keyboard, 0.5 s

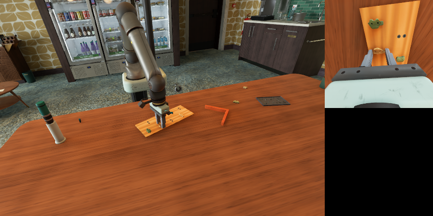R -47 503 662, 0 100 0, -55 0 83, 37. Base. Camera 522, -4 53 85, 100 8 0

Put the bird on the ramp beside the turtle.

> z15
